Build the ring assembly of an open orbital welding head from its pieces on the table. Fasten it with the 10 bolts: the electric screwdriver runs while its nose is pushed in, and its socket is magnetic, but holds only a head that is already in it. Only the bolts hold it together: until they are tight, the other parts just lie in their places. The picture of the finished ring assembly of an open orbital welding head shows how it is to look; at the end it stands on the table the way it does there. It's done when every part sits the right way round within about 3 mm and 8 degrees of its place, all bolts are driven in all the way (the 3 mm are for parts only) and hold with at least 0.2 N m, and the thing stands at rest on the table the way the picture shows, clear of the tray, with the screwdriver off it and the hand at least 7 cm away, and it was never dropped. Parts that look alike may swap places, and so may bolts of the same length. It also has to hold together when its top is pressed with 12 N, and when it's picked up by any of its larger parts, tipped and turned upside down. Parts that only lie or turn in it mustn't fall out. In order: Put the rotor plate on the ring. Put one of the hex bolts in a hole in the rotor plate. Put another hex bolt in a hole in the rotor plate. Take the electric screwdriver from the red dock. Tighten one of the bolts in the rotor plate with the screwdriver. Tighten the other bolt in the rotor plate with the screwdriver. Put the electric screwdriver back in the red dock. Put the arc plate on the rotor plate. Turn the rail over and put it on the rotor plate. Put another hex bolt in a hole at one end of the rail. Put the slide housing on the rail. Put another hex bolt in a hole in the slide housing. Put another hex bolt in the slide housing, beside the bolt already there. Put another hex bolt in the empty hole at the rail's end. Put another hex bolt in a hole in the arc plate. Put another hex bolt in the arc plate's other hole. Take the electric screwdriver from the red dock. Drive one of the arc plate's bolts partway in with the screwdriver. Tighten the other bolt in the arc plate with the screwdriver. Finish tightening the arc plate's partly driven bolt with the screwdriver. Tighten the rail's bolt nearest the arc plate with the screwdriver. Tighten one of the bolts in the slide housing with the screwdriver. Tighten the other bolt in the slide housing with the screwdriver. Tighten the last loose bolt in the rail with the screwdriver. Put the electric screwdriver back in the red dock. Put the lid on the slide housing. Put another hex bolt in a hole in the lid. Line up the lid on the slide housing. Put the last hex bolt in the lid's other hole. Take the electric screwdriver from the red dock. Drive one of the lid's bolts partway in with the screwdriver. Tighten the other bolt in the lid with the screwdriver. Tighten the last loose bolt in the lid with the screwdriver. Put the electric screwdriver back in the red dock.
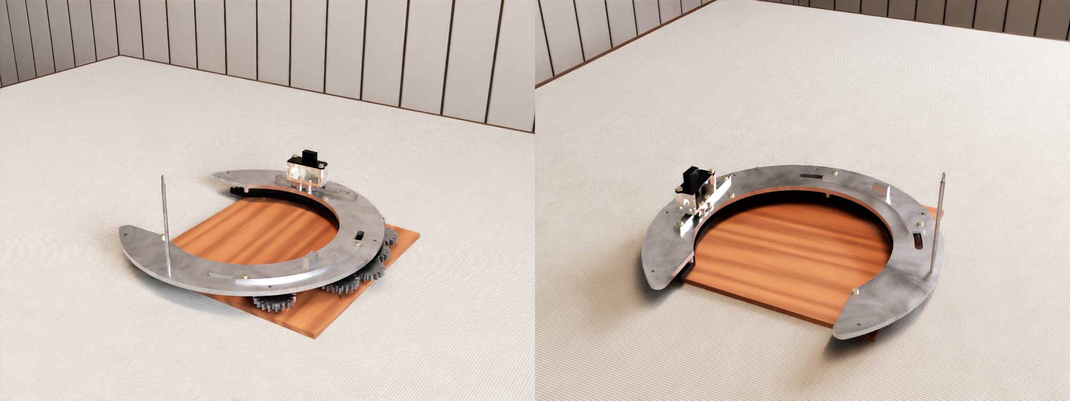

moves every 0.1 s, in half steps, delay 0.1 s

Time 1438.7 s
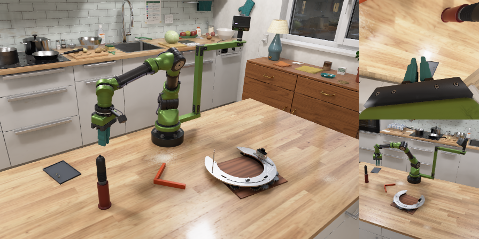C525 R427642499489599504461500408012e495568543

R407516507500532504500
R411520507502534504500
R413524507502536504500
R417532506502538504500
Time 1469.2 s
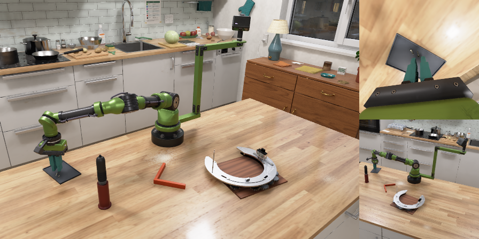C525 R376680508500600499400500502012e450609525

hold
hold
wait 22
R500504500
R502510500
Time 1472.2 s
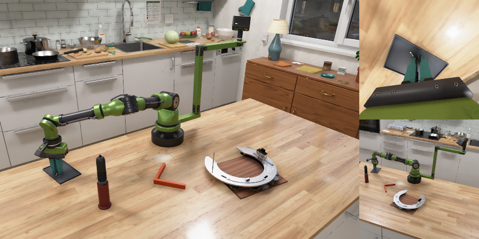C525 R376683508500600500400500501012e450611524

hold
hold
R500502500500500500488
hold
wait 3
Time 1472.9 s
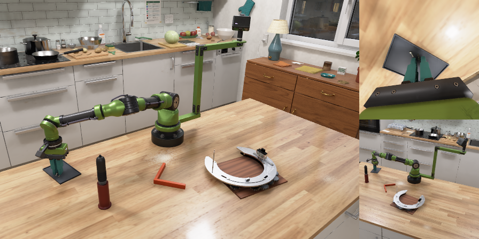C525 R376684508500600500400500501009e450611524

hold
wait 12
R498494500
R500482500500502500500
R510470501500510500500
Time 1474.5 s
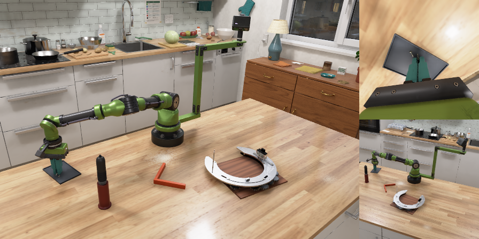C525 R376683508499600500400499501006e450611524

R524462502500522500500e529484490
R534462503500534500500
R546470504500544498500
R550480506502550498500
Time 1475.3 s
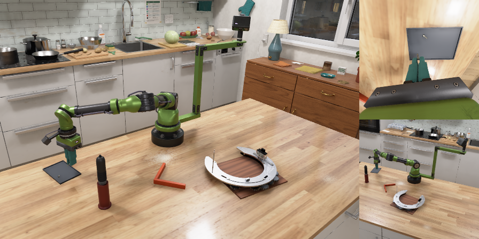C525 R393672509500600500418500557006e468605518

R550500504500550500500
R552500504500550500500e553518486
R552500502500550498500
R550500502500550498500
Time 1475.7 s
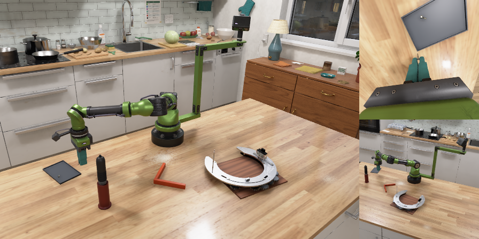C525 R404672510499600500446500584006e480608515

R550502504500550498500
R548506506502550500500
R546510506502548500500
R542516503500542498500
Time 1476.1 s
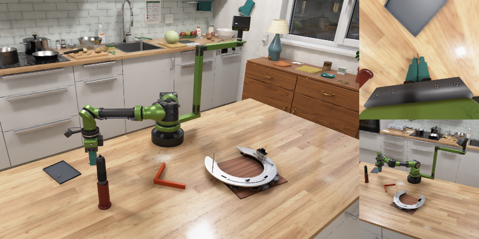C525 R415673511499600500482499598006e491612514

R538522503498538498500
R532524502500532498500
R526526502500526498500
R520528502500520500500
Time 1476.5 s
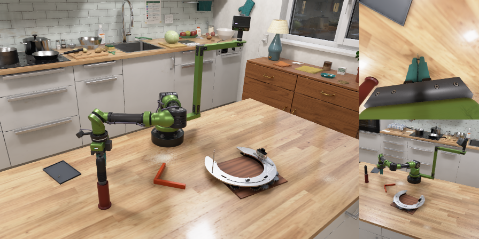C525 R423678511500600500509500600006e499618513

R514530501500512500500
R506526500500506500500e506528498
R502518498
R502510500
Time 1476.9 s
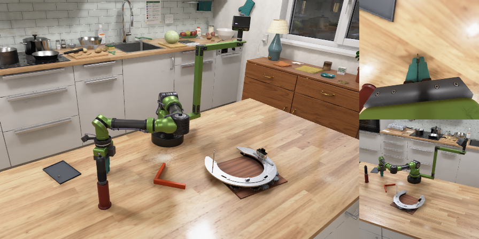C525 R425683511500600500518500598006e503625513

hold
R500500500
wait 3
R500500500500500500515
R500500500500500500507
hold
hold
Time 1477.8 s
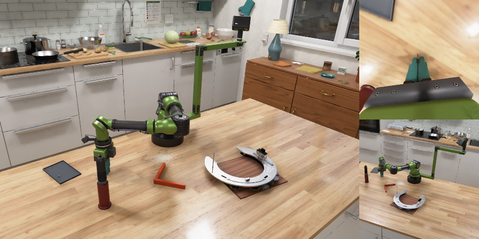C525 R425684511500600500518500598006e503626513

hold
hold
hold
hold
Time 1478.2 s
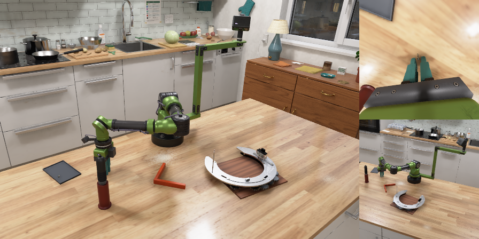C525 R425684511500600500518500598013e503626513

hold
hold
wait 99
R500494500
R498482498
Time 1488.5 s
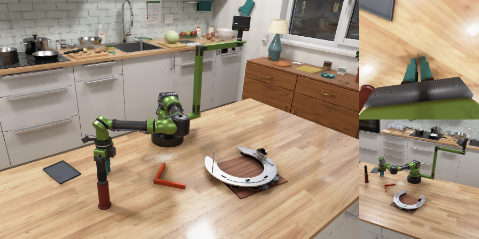C525 R425684511500600500518500598013e503626513

R498472498500490496500
R500472500499474492500
R500478500499460488503
R500486502501452484500
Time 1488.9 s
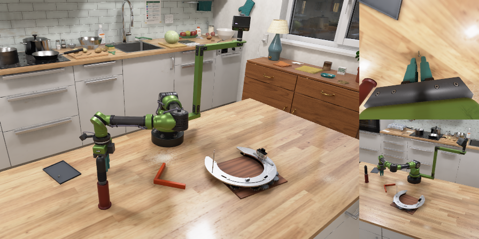C525 R425679511503600499508500600013e501619513

R500494502503448484500
R500496500505446484500
R500498500505446484503
R498498500507448487496
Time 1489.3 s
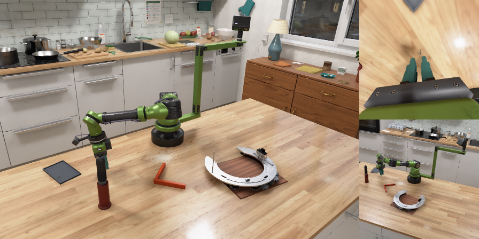C525 R425677511515599505469499595016e493609515

R498498500507448487500
R500498500509448487500
R500498502511448489505
R500500502513448489500
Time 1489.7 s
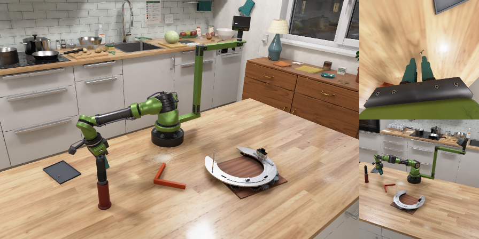C525 R425677511521596519434500575017e487604516

R498500500513448491500
R498500500515448493500e502506498
R500498500515448493500
R500498500516448495500
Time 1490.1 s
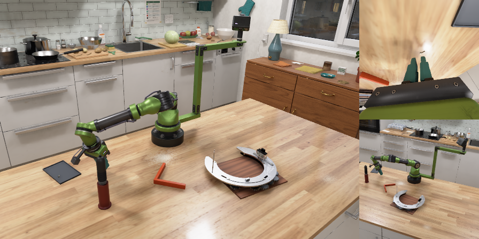C525 R425677512517592536410499543012e485603516

R500498500516446497500
R500500500516446497500
R500500500516448499500
R500498500516448503500
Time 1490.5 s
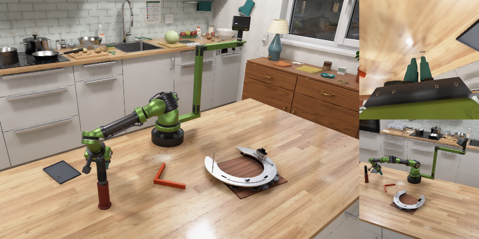C525 R424676512501586551400500502012e489604516

R500498502516448505500
R500498500516448505500
R500498500516448505500
R498498500513448507500
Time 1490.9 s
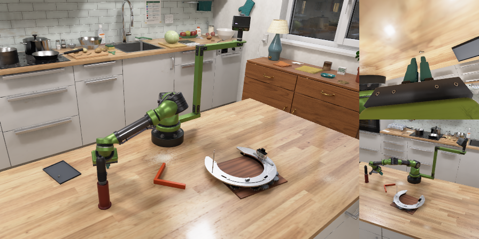C525 R424676512477579557407500463012e500605517

R498498500513448511500
R500498500511448511500
R500498500511448511500
R498498500509448513500
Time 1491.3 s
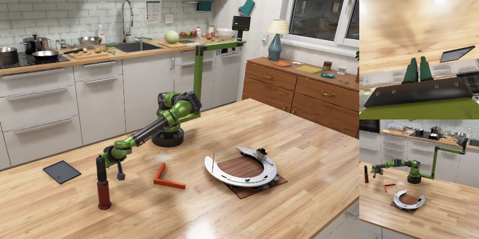C525 R424676512450570550430500429012e513604520

R498498500507452515500
R500500500505458512500
R498502500505464510500
R496506502503470508500
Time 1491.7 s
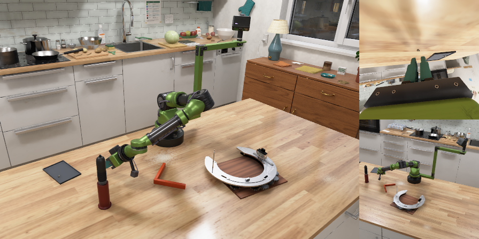C525 R424675512428562531460500408012e526604526

R494510502502480506500
R494514502500490504500
R496512502500496502500
R498506502
